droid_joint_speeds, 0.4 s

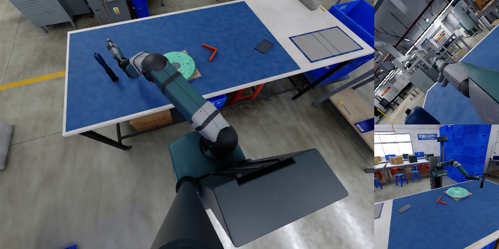R joints -27 66 68 -44 90, 799 406 185, 45 90 0, 90 -45 0, 0, tips 65 95 80, 23 81 105, 5 84 111. Torso joints 559. Base. Camera -7 155 725, 34 -12 -93, -33 -95 0

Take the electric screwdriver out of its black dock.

[-0.05, 0.05, -0.10, 0.06, 0.00, 1.00, 0.000, 0.000, 0.000, 0.000, 0.000, 0.000, 0.000, 0.000, 0.000, 0.000, 0.000, 0.000, 0.000]
